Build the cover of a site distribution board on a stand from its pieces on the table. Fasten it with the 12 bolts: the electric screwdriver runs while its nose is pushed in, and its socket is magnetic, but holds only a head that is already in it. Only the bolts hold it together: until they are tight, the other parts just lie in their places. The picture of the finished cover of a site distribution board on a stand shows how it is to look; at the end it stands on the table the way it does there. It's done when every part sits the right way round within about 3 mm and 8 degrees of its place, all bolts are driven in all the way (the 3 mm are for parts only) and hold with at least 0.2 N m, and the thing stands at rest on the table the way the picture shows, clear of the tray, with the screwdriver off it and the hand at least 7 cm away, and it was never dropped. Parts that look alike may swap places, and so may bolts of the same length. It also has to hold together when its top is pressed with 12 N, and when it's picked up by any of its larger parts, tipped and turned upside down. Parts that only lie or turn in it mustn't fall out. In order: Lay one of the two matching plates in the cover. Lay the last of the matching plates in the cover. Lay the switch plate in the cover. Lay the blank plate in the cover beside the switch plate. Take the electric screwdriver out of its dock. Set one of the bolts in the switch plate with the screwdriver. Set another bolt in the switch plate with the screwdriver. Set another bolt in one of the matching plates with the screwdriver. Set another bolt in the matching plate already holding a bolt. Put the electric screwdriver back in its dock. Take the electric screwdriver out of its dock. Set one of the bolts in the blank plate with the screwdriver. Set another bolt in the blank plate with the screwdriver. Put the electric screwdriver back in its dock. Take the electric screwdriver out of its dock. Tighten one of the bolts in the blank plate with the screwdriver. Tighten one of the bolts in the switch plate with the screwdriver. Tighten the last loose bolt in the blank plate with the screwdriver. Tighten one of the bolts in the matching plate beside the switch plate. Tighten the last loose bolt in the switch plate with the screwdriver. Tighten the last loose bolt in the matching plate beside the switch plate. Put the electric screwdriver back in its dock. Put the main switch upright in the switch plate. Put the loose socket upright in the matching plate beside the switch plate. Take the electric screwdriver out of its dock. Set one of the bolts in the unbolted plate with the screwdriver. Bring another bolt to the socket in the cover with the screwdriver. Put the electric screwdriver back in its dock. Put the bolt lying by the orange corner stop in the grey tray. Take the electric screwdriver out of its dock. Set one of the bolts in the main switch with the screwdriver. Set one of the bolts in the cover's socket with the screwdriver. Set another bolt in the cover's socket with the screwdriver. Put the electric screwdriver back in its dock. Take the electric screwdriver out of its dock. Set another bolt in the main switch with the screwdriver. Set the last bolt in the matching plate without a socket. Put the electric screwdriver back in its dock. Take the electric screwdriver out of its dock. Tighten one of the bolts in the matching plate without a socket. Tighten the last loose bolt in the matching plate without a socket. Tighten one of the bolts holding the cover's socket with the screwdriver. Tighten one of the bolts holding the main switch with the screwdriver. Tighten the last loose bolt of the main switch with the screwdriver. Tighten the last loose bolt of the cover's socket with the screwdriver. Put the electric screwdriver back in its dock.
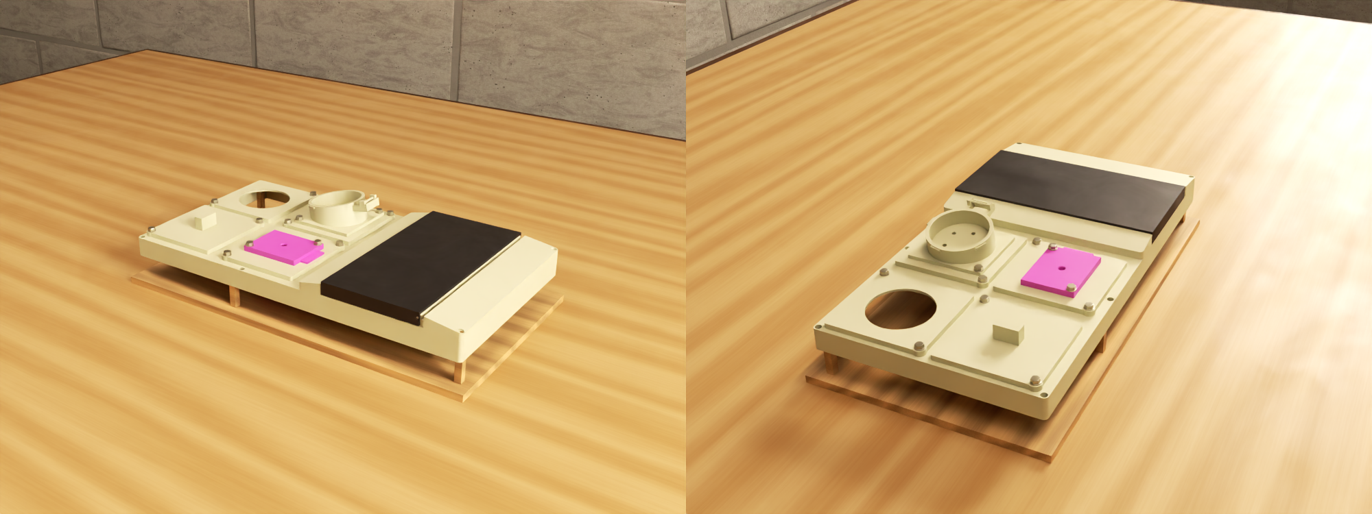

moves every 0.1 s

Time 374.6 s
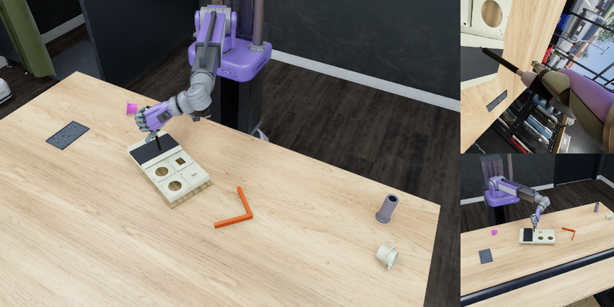C545 R426701490423532555449521417000t565596579i521543586m505535581r489534577l472538573e478678512

R523508493497500505500
R516509495499500502500
R508506498
R503503500
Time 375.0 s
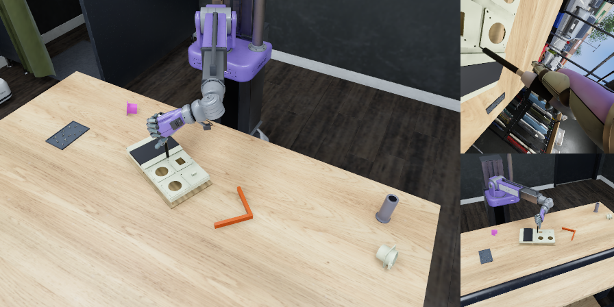C545 R433705488421529554449516416000t565596579i521543586m505535581r489534577l472538573e486683510

R501501501499500499500
hold
hold
hold
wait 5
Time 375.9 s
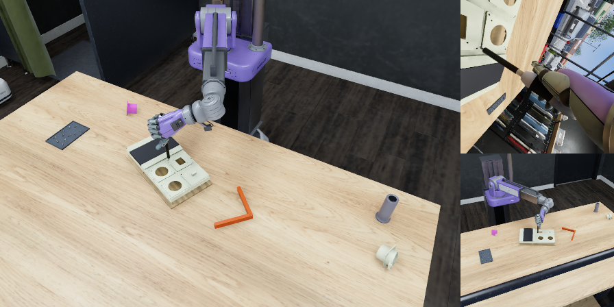C545 R434706487421529554449516416000t565596579i521543586m505535581r489534577l472538573e486684510

hold
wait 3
R499499502
R499500503
R499500504
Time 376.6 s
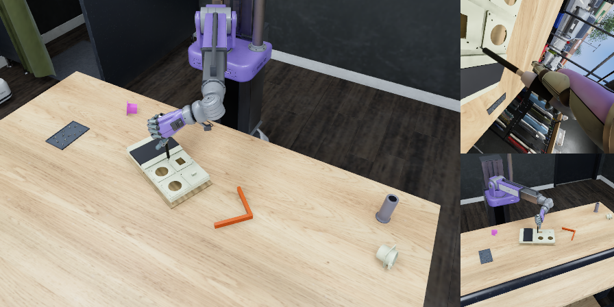C545 R433706488421529554449516416000t565596579i521543586m505535581r489534577l472538573e486684510

R499500504
R499500503
R500501502
R500501501
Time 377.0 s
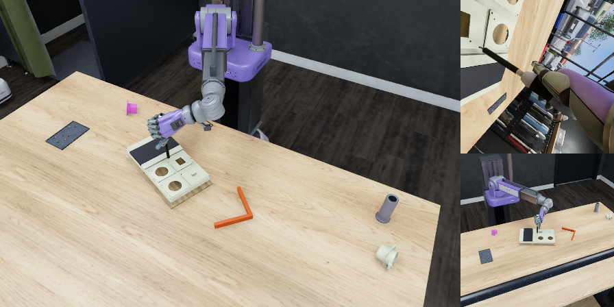C545 R433707489421529554449516416000t565596579i521543586m505535581r489534577l472538573e486685511

hold
R500499501
hold
R500499502
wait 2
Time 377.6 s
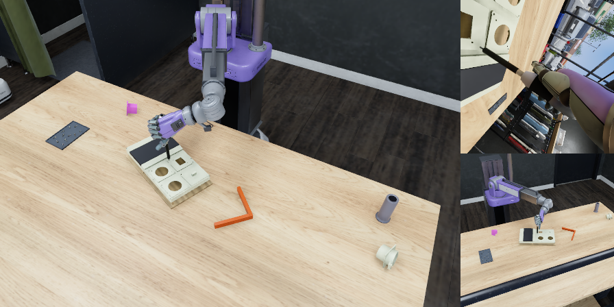C545 R433708489421529554449516416000t565596579i521543586m505535581r489534577l472538573e486685511

hold
hold
R500499501
hold
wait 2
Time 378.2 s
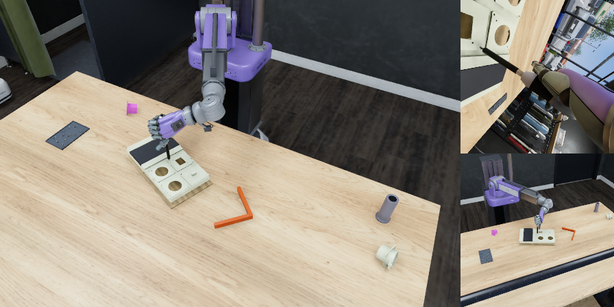C545 R434708489421529554449516416000t565596579i521543586m505535581r489534577l472538573e486685511

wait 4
R499499501
hold
R500499501
hold
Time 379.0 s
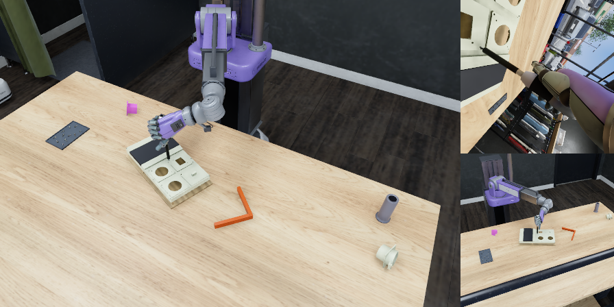C545 R433708489421529554449516416000t565596579i521543586m505535581r489534577l472538573e486685511

hold
hold
hold
hold
R499499501
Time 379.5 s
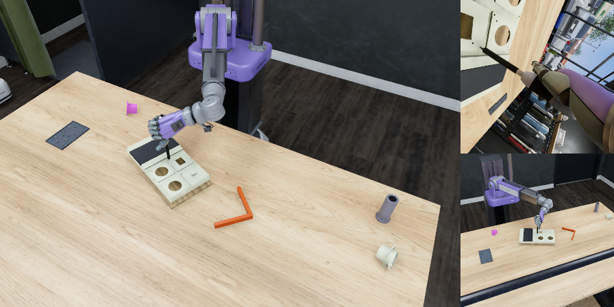C545 R434708489421529554449516416000t565596579i521543586m505535581r489534577l472538573e486685511

hold
hold
R500499501
hold
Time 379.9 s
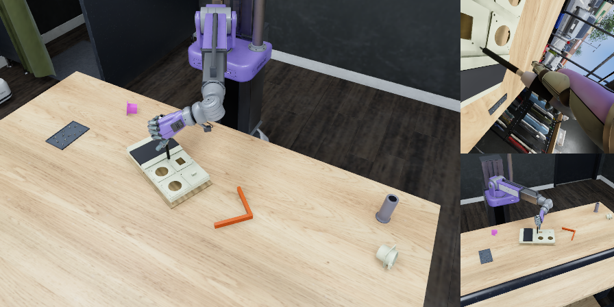C545 R433708488421530554449516416000t565596579i521543586m505535581r489534577l472538573e486685511

hold
hold
R500497501
R499496501
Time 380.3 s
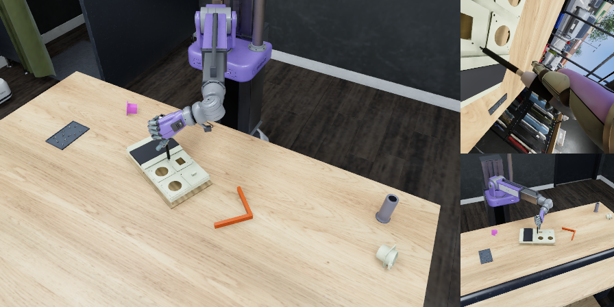C545 R434708488421530554449516416000t565596579i521543586m505535581r489534577l472538573e486685511

R497497502
R495498502
R497499502
hold
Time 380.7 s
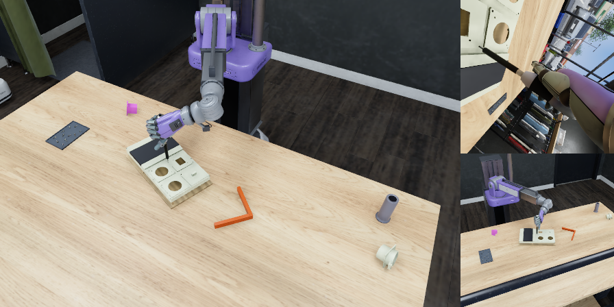C545 R432708489421529554449516416000t565596579i521543586m505535581r489534577l472538573e485685511

R500500501
R500500500
hold
R499499501
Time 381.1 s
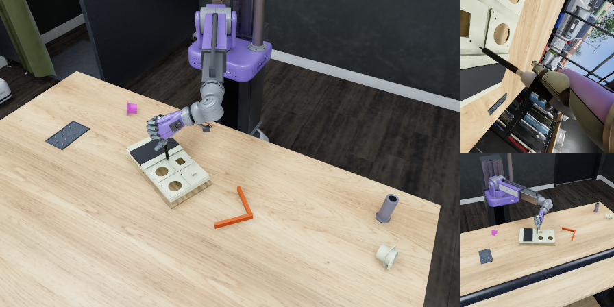C545 R432708488421529554449516416000t565596579i521543586m505535581r489534577l472538573e485686511

R499499502
hold
hold
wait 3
R499500500
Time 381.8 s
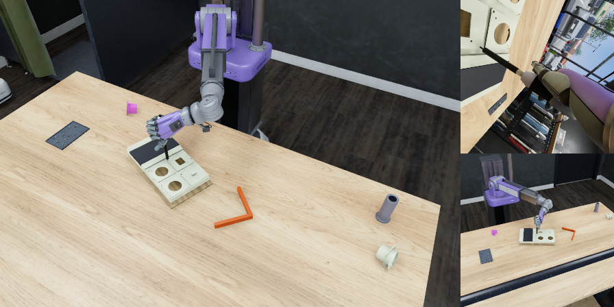C545 R432708489421529554449516416000t565596579i521543586m505535581r489534577l472538573e485686511

hold
hold
R500499501
R500500501
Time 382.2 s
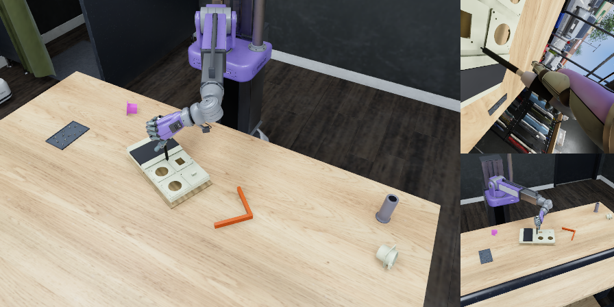C545 R432709488421529554449516416000t565596579i521543586m505535581r489534577l472538573e484686511

hold
hold
R499499501
R499500501
R500500501
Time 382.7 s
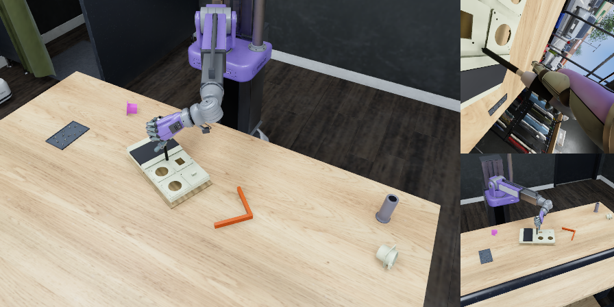C545 R432709488421529554449516416000t565596579i521543586m505535581r489534577l472538573e484687511

hold
R500500501
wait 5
R500499501
R500498502
R500497502
hold
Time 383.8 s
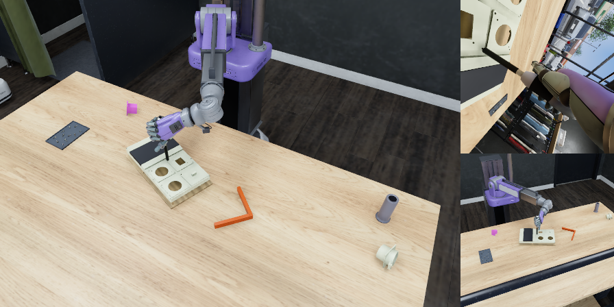C545 R432709488421530554449516416000t565596579i521543586m505535581r489534577l472538573e485687511

R500498501
R500499501
R500500501
hold
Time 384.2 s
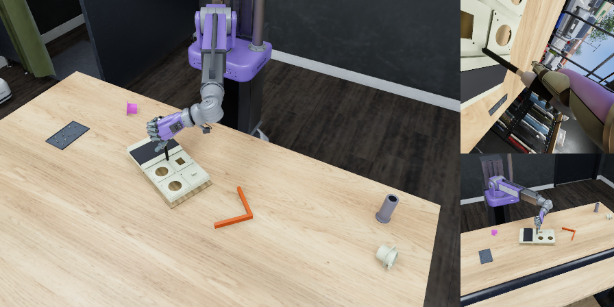C545 R432710488421529554449516416000t565596579i521543586m505535581r489534577l472538573e485687511

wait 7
R499500502
hold
R498501502
R498503502
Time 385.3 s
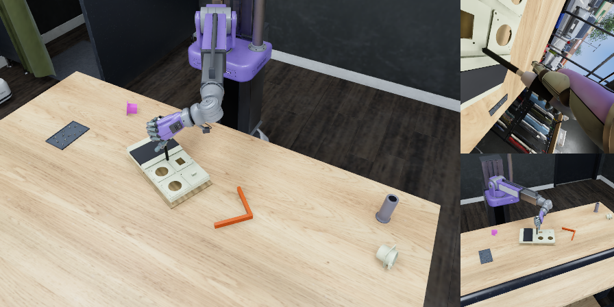C545 R432710489421530554449516416000t565596579i521543586m505535581r489534577l472538573e484687511

R498503502
hold
hold
hold
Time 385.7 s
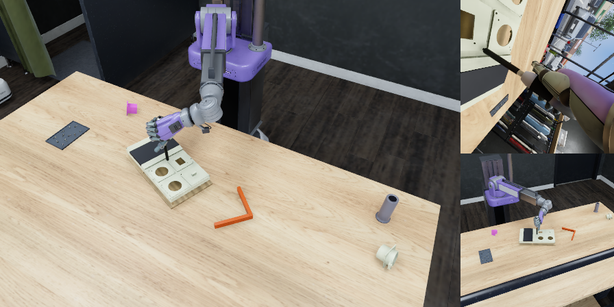C545 R432710489421531554449516416000t564596579i521543586m505535581r489534577l472538573e484687511

hold
hold
hold
hold
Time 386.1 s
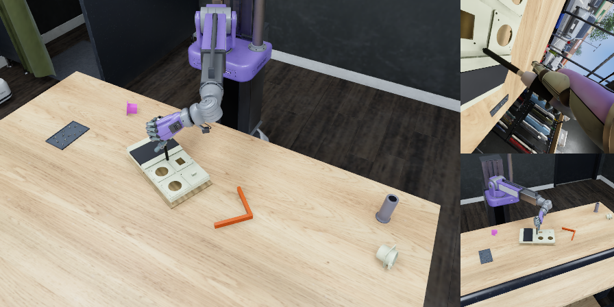C545 R432710489421531554449516416000t564596579i521543586m505535581r489534577l472538573e484687511

hold
R499501501
hold
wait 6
R499502501
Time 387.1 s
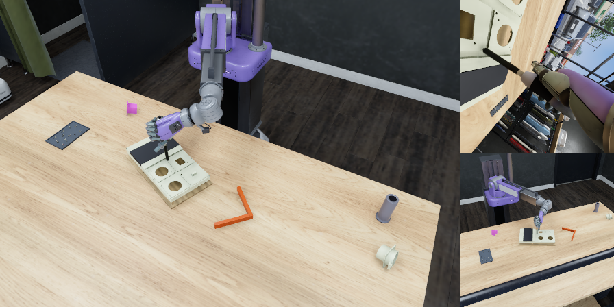C545 R432710489421531554449516416000t564596579i521543586m505535581r489534577l472538573e484687511

hold
hold
hold
hold
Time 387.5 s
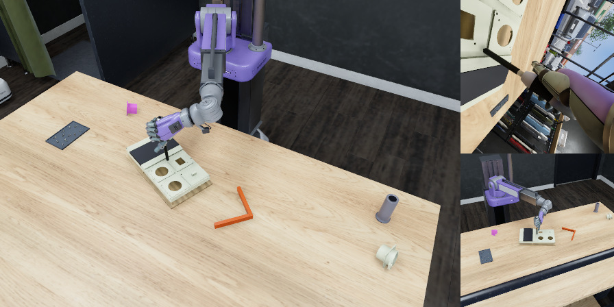C545 R432711489421531554449516416000t564596579i521543586m505535581r489534577l472538573e484687511

hold
hold
hold
hold
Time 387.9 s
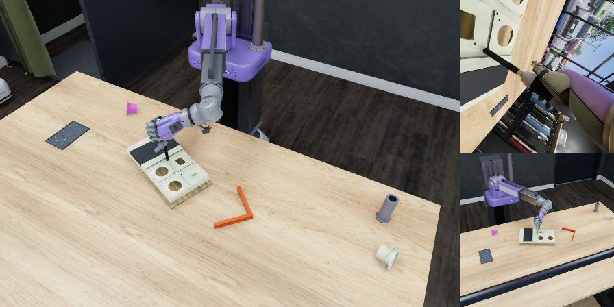C545 R432711489421531554449516416000t565596579i521543586m505535581r489534577l472538573e484687511

hold
R500500501
R500498500
R500498500
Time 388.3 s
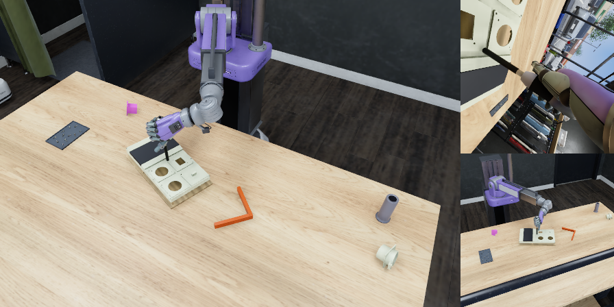C545 R432710489421531554449516416000t565596579i521543586m505535581r489534577l472538573e484687511

hold
hold
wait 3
R500500500
hold
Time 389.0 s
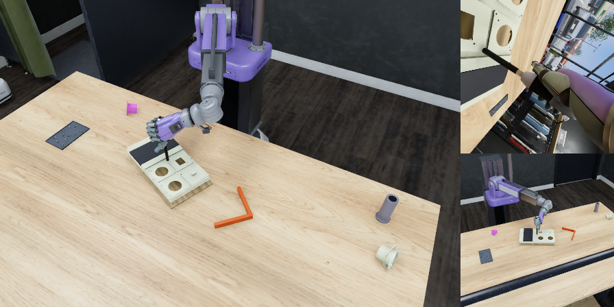C545 R432710488421530554449516416000t565596579i521543586m505535581r489534577l472538573e484687511

R500499501
R498499502499500499500
R493501503498500494500
R488502505496500490500
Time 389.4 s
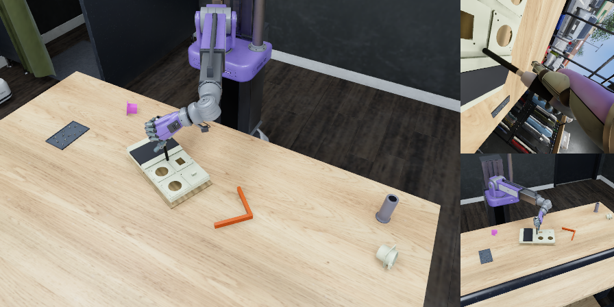C545 R430711489423535553450518415000t565596579i521543586m505535581r489534577l472538573e483686511

R484504506495500487500
R483506507494500485500
R483507507494500484500
R484507506495500485500
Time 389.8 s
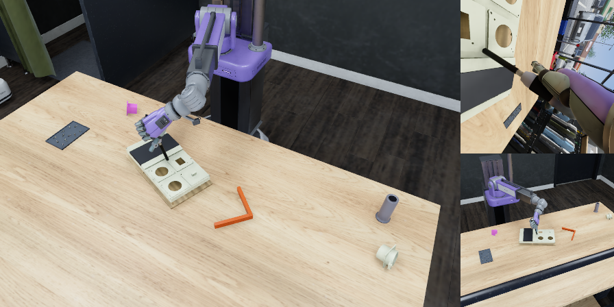C545 R424715491433555550454522414000t565596579i521543586m505535581r489534577l472538573e472680516

R487507505495500487500
R491504504496500491500
hold
hold
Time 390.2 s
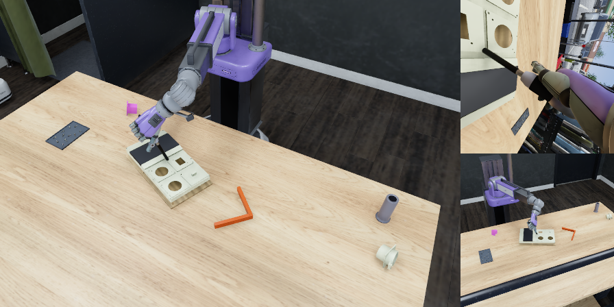C545 R421717492439563548456523413000t565596579i521543586m505535581r489534577l472538573e465678518

R500497501
hold
R500497501
hold
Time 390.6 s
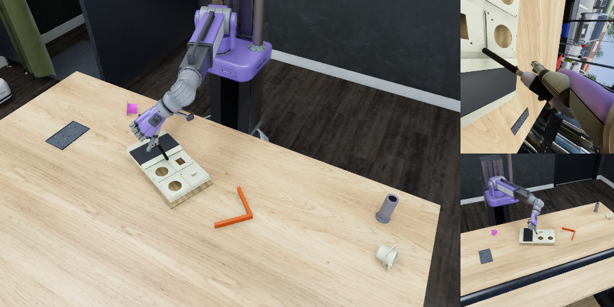C545 R421716492438563548456523413000t565596579i521543586m505535581r489534577l472538573e465678518

hold
hold
hold
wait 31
R499496501
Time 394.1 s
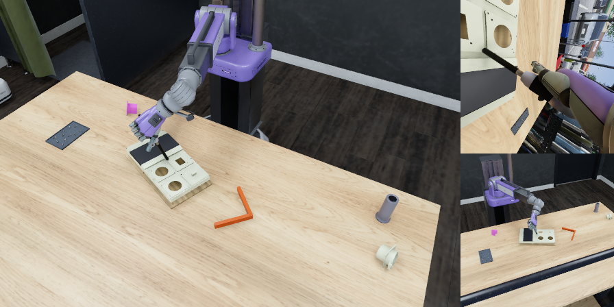C545 R421716492438563548456523413000t565596579i521543586m505535581r489534577l472538573e465678518

R498493502
R499490502500500501500
R501487501501500504500
R504484500503500508500
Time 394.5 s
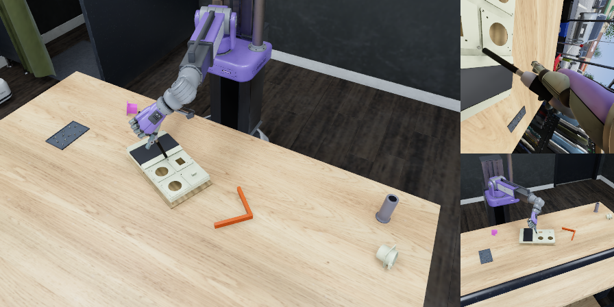C545 R421712492436559548455522413000t565596579i521543586m505535581r489534577l472538573e466676518

R506482500504500511500
R510481498504500513500
R512482498505500515500
R509485498506499513500
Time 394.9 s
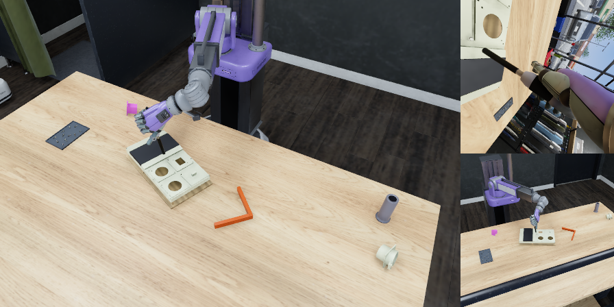C545 R425704491425542552451519415000t565596579i521543586m505535581r489534577l472538573e475676515

R503487500507498510500
R495490502508496504500
R489494504509494498500
R483499505509492493500
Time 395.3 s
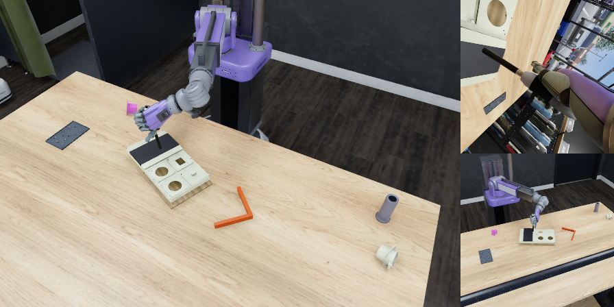C545 R422701492420533551457528414000t565596579i521543586m505535581r489534577l472538573e475676515

R479502506510491490500
R476504507509490489500
R476504507508490488500
R476505507506489488500
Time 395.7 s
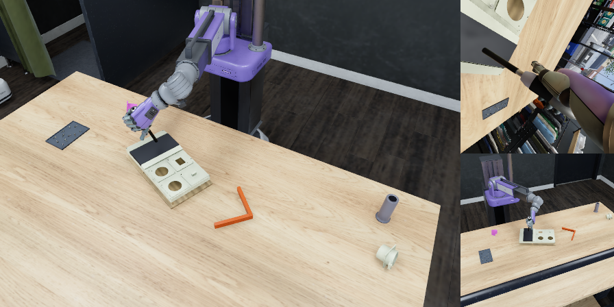C545 R412704494419539544475545414000t565596579i521543586m505535581r489534577l472538573e464672519

R476506507505488488500
R476507508504487488500
R476507508503486488500
R476507509501486489500
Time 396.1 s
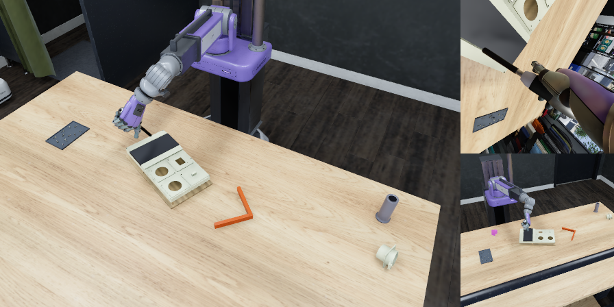C545 R402708496419550531501553415000t565596579i521543586m505535581r489534577l472538573e449669526

R475506510499485490500
R474505510497485492500
R473504509495485493500
R471502510493485495500
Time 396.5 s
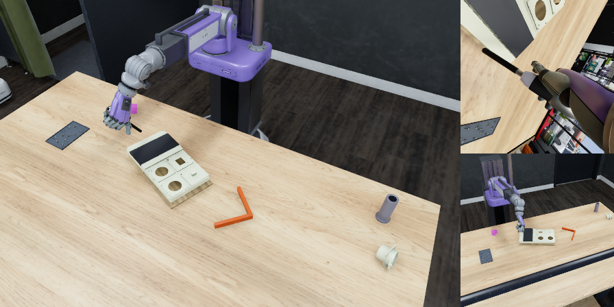C545 R391711498421560510525547416000t565596579i521543586m505535581r489534577l472538573e434669536

R469500511491486497500
R466500514489488499500
R463499516487489501500
R460498520486491504500
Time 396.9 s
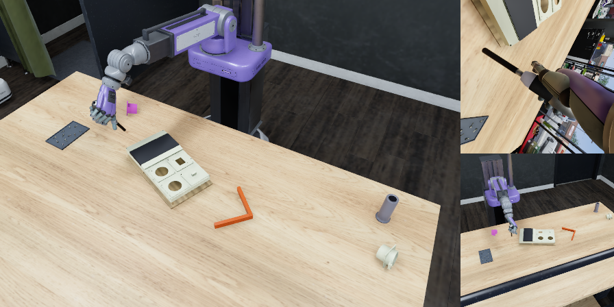C545 R376711503421560486540533415000t565596579i521543586m505535581r489534577l472538573e419672551

R458498523486494507500
R457499526486497509500
R458500529487500509500
R459503531489502510500
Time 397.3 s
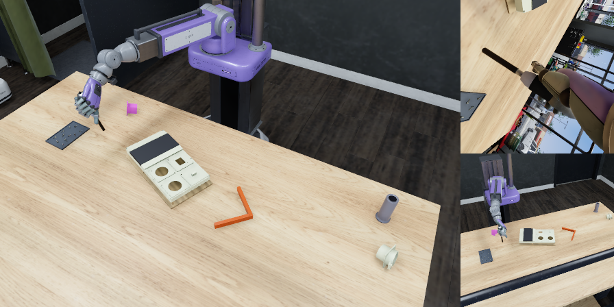C545 R358711513415545472540521411000t565596579i521543586m505535581r489534577l472538573e407680567

R461505532490503510500
R464507530492503509500
R468509526495503506500
R476511520497503504500
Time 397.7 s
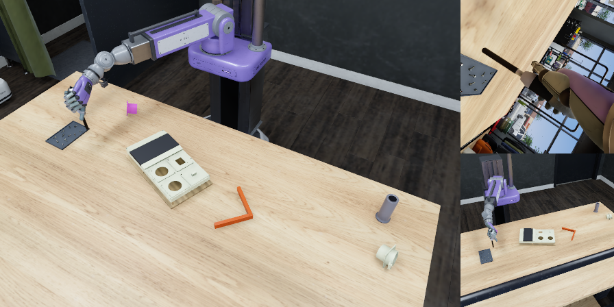C545 R343714525409532472534515407000t565596579i521543586m505535581r489534577l472538573e398689579

R484511514498502502500
R492508508
R497505504
hold
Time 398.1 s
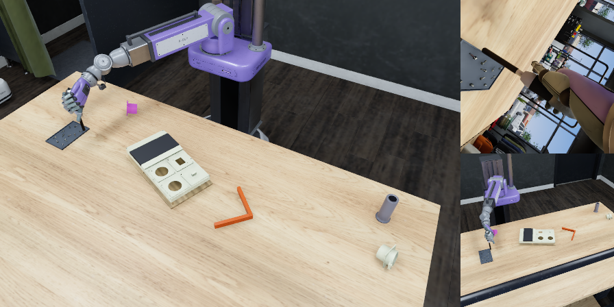C545 R339718528409530473533514407000t565596579i521543586m505535581r489534577l472538573e395694582

hold
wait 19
R500499501
R498499501
R495500502
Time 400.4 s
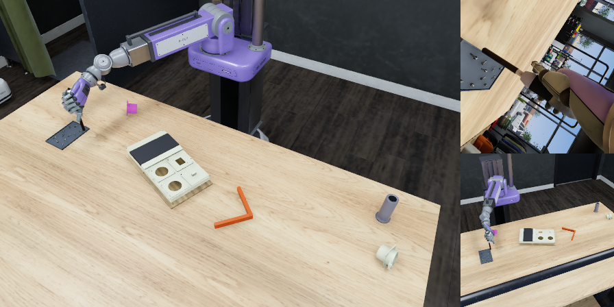C545 R339718528409530473533514407000t565596579i521543586m505535581r489534577l472538573e395694582

R492501503
R489501504
R490501503
R492501502
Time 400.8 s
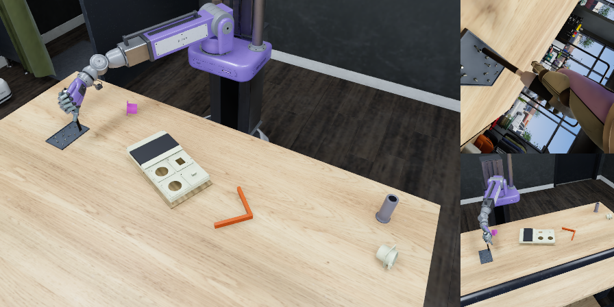C545 R335719529409530473533514407000t565596579i521543586m505535581r489534577l472538573e391695582

R496501502
R499501502
R501501502
R501501502
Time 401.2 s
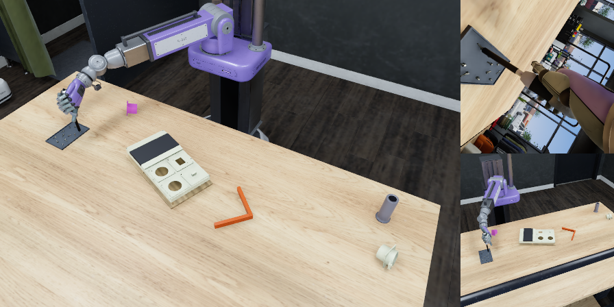C545 R334720529409530473533514407000t565596579i521543586m505535581r489534577l472538573e390695583

hold
R501500501
hold
hold
